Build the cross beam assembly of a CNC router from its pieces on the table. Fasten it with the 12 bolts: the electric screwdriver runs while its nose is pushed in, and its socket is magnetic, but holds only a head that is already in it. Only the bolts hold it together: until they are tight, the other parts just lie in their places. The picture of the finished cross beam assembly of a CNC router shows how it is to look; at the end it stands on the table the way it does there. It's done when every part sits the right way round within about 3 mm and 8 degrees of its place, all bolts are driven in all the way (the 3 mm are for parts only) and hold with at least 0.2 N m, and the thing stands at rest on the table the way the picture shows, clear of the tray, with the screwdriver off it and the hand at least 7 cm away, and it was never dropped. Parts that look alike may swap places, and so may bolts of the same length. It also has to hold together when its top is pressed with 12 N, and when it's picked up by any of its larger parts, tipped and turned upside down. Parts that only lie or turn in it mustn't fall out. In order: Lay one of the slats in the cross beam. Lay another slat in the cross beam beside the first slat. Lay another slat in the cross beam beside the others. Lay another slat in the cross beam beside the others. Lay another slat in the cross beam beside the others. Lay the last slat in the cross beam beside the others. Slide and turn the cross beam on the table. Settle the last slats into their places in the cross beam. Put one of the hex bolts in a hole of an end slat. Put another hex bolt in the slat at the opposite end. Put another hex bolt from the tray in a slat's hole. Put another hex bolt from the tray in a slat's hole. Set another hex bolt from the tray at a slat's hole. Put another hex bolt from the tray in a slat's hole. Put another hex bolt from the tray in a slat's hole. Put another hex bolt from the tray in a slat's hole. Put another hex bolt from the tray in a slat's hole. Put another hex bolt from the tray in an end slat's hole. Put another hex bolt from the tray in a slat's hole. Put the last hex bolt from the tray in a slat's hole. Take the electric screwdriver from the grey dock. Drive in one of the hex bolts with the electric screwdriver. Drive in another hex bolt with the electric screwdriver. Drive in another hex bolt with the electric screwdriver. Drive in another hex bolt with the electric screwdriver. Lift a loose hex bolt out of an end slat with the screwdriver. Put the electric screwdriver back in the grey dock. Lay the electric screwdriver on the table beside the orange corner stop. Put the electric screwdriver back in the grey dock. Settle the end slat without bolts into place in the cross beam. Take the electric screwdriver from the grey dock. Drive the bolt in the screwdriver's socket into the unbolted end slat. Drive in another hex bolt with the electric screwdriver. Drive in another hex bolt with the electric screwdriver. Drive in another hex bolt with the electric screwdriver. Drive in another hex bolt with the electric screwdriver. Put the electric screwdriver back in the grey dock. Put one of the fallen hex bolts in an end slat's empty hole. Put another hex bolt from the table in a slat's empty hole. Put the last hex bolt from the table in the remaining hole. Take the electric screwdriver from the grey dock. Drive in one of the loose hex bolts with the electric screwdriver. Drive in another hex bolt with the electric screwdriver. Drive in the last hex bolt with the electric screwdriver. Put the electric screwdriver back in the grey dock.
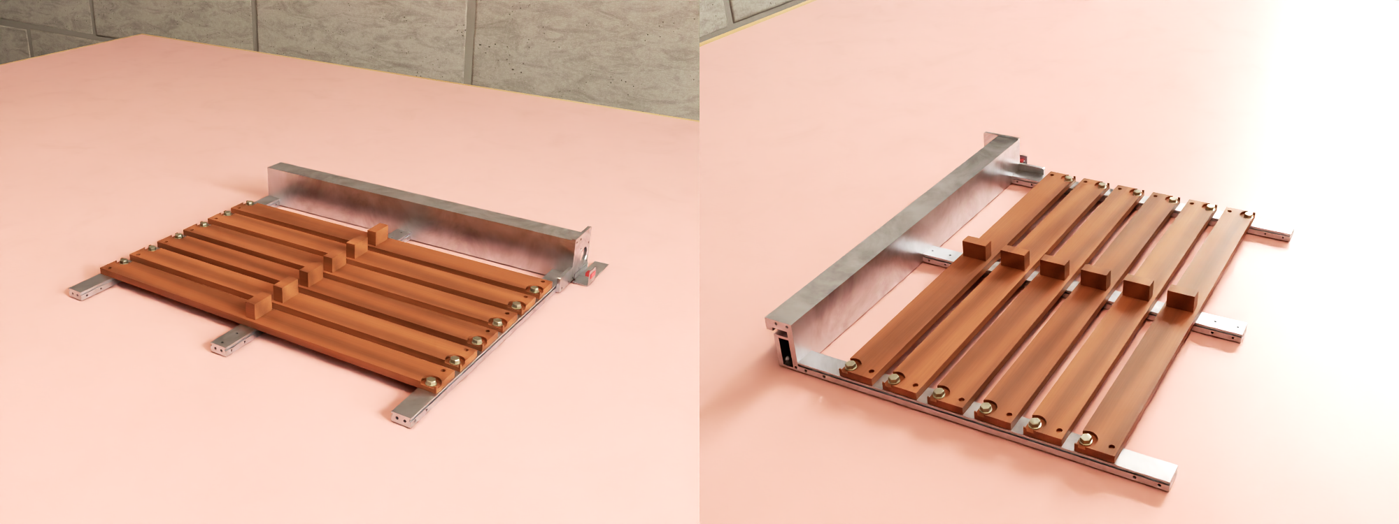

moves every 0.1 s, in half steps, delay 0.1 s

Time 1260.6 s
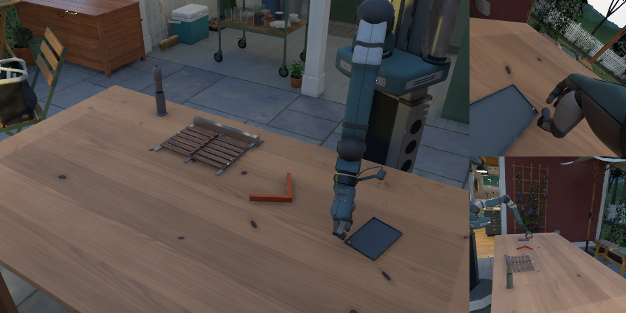C534 R574708469514598489447498415004t517533606i518561608m506543574e593581543

hold
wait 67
R504498503502500499500t500491500i499508500
R516492512510502493500t498482504i497519504
R523490517515504490500t498482511i497527516
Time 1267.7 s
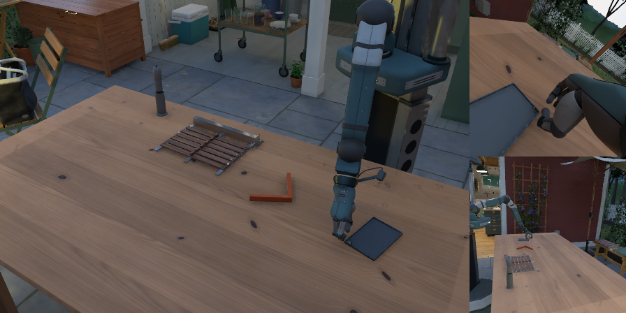C534 R574708469514598489447498415007t517531606i518563608m506543574e593581542

R516492512t498478516i498525516
R508498507505500497500t502482513i500515510
R516500517507500496500
R524502523509500495500t500496502
